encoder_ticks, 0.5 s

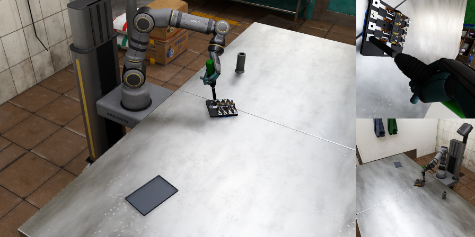R joints -34 6 -7 96 -42 93 32, 390 32 133, -49 -56 -67, 87 -39 -30, 0, tips 14 51 98, 18 56 103, 4 32 99. Torso joints 309. Base. Camera 994 -1151 949, -41 68 -61, 85 53 1
1664,2113,1968,3136,1575,3102,2414,0,14,51,98,18,56,103,4,32,99,309,0,0,2048

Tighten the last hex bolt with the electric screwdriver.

1633,2221,1985,3045,1524,3198,2407,0,14,69,85,18,47,101,3,27,96,308,0,0,2048
